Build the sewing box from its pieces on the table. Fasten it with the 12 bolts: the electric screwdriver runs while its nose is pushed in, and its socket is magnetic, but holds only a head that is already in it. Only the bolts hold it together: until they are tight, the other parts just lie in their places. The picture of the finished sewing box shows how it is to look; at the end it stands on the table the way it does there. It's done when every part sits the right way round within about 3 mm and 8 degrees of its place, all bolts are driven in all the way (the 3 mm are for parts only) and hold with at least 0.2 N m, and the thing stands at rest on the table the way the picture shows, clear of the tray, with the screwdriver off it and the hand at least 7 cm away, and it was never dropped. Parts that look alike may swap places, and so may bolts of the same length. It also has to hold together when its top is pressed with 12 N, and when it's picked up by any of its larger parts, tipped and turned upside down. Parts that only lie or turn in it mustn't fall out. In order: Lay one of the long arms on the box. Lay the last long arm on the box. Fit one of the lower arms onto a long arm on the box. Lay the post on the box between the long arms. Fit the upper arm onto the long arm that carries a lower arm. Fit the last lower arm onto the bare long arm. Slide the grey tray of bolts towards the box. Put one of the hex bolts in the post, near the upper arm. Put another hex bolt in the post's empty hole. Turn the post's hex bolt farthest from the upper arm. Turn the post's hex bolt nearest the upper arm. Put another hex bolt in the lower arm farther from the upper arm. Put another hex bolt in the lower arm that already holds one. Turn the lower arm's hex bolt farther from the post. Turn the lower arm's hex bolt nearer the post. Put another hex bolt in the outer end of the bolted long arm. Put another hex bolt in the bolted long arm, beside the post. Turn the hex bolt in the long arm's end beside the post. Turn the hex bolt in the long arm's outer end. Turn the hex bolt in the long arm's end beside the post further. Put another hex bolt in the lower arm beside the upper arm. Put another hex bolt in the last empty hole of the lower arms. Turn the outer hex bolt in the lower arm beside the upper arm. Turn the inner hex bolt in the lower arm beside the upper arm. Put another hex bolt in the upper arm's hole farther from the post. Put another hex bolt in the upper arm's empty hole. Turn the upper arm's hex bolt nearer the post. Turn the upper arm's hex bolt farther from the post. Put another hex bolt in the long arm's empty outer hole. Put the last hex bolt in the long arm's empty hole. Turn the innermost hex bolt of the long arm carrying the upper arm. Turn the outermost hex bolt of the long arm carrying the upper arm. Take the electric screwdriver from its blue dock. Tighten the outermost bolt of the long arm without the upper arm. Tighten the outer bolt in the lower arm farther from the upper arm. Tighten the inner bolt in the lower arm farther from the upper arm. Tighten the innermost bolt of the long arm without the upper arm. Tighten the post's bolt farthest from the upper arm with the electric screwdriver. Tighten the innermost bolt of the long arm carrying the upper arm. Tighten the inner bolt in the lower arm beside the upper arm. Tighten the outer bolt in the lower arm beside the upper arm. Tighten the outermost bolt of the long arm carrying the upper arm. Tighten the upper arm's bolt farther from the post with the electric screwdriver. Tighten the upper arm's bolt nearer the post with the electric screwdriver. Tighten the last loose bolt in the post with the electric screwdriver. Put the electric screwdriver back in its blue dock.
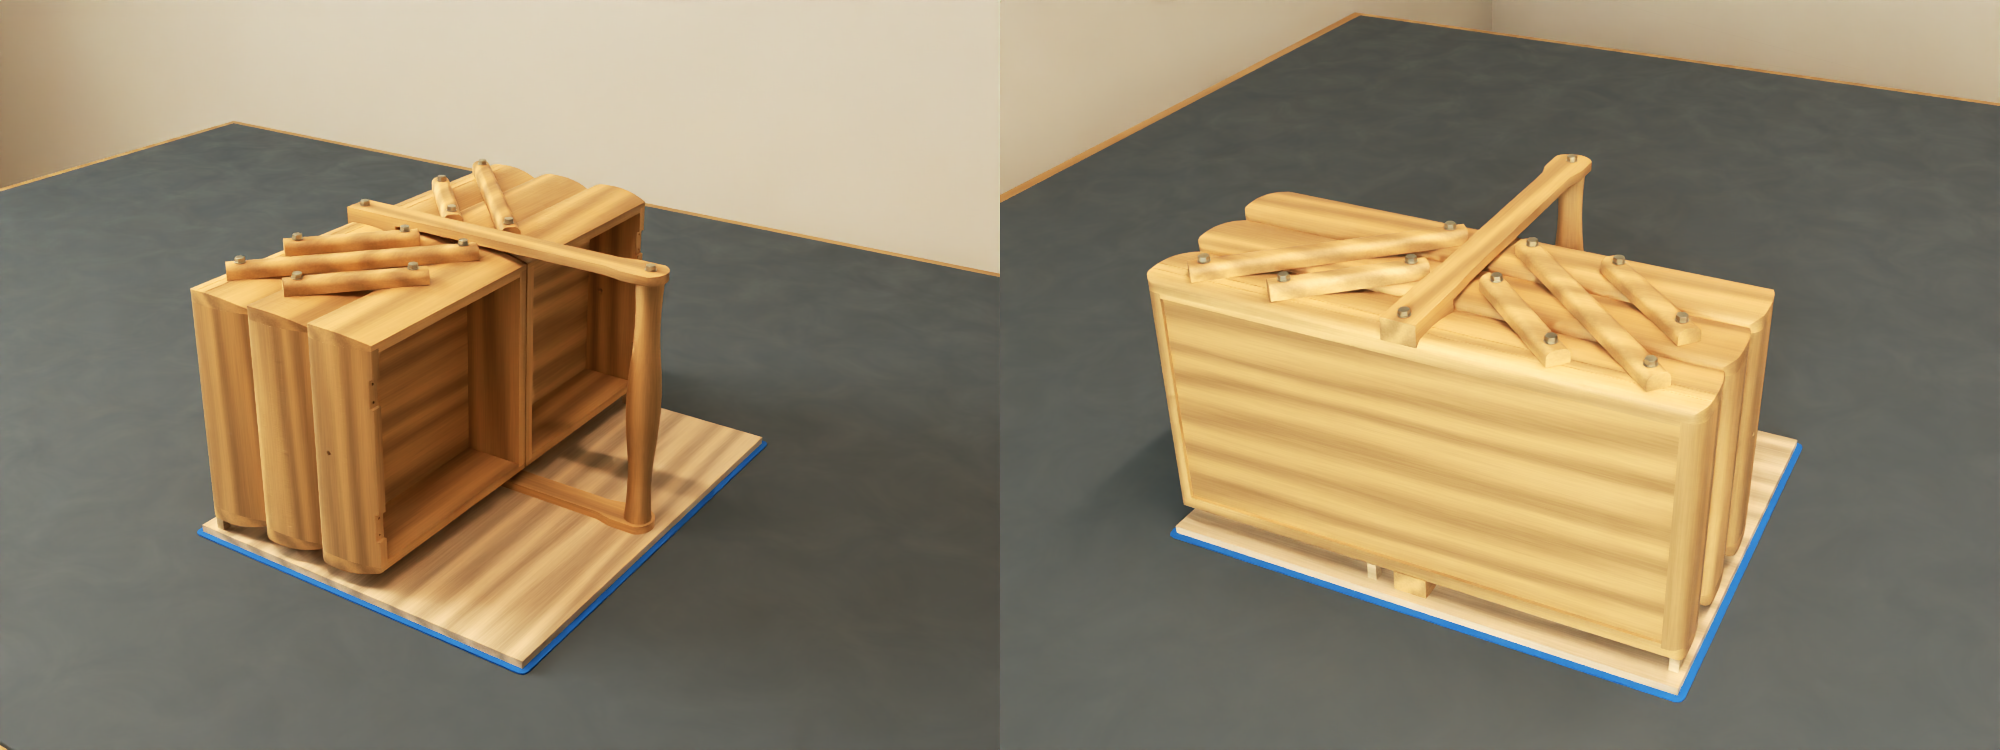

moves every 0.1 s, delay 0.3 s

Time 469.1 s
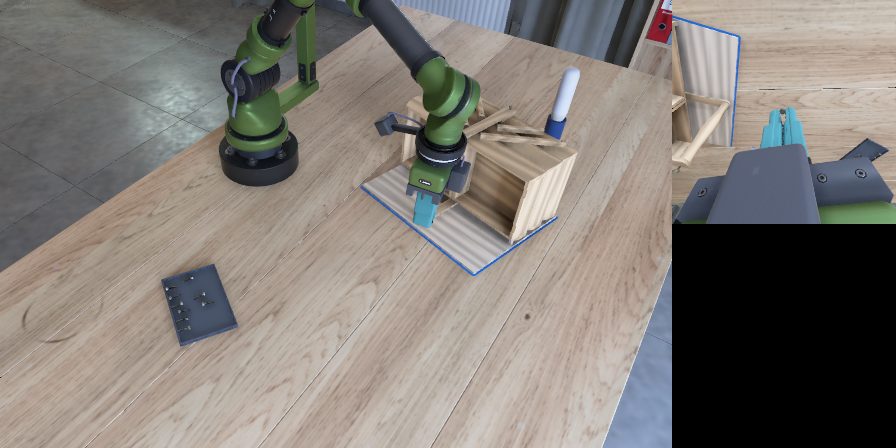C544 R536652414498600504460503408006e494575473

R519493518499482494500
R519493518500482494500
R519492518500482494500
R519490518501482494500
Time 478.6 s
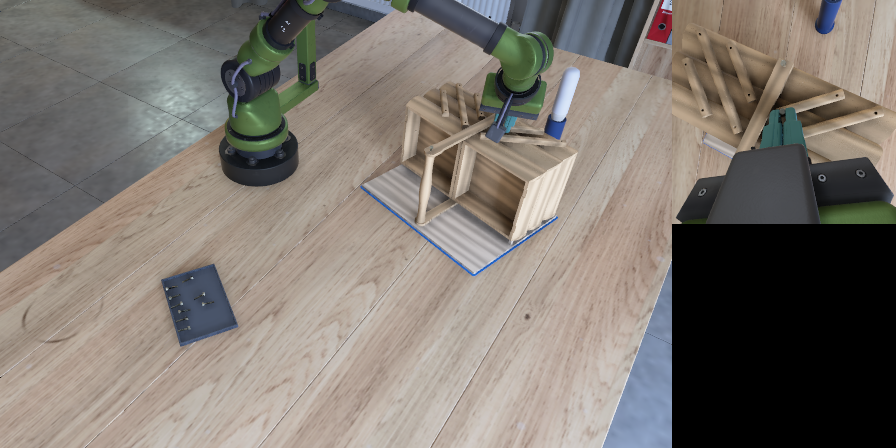C544 R577647471513586550596502471006e500579473

R500501499
R500501499
R500502499
R500502500
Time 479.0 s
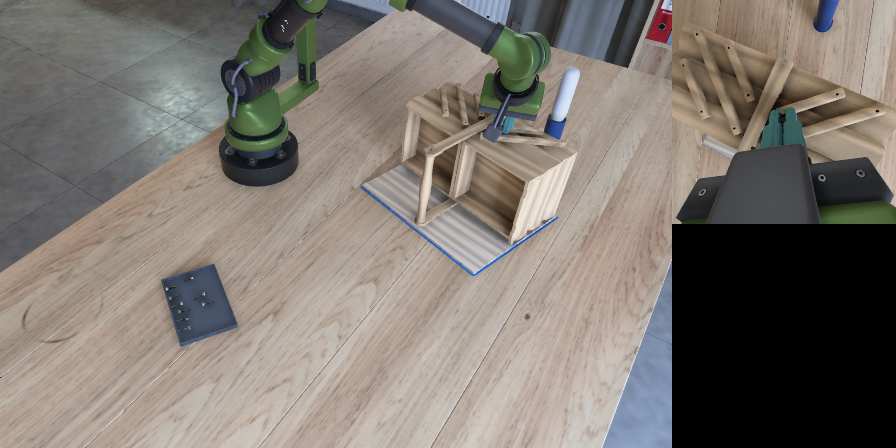C544 R577647471514586549595502470006e500578473

hold
R500501500
R500501500
R500501500
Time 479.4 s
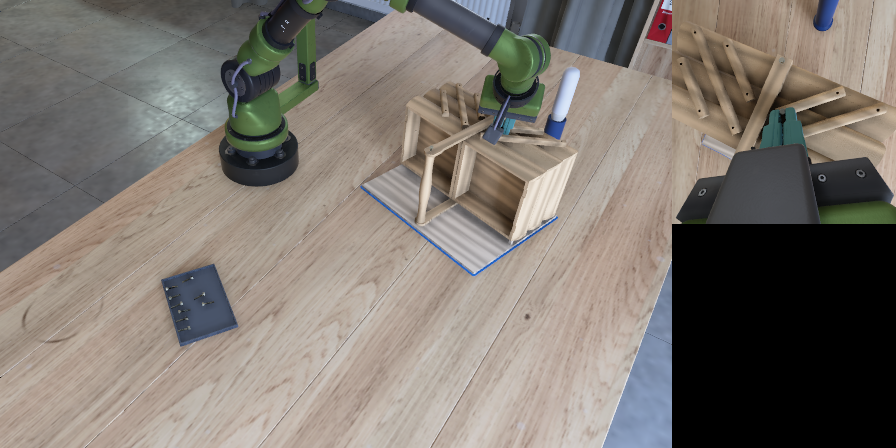C544 R577648470514586550595502470006e500579473

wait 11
R500501501499499500500
hold
R501501501499499501500
R501501500
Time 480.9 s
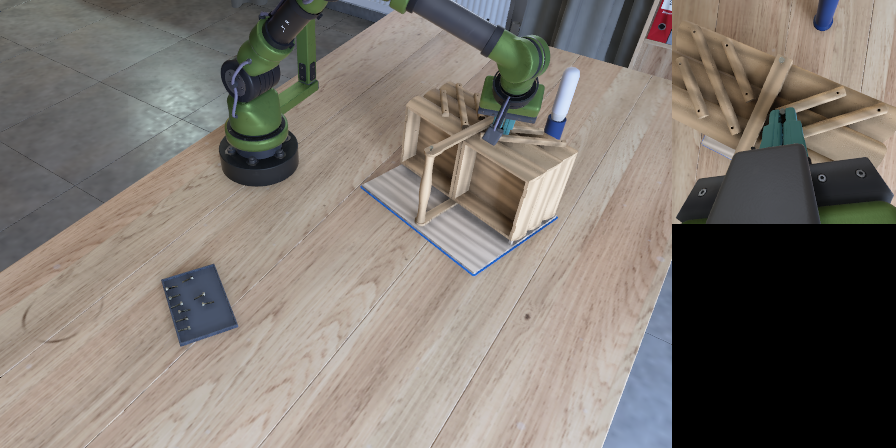C544 R577648470514586550595502470006e500579473

hold
R500501500
hold
hold
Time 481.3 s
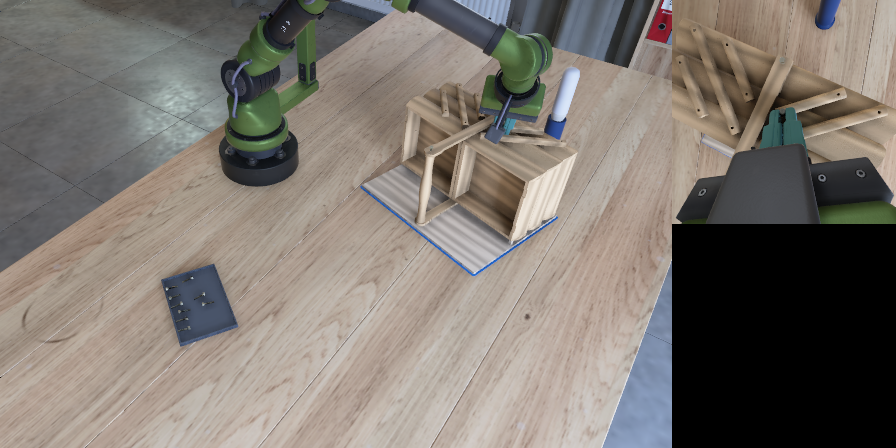C544 R577648471513586549596502472006e500579473

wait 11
R500501500500500500514
hold
R500501500500500500505
hold
hold
hold
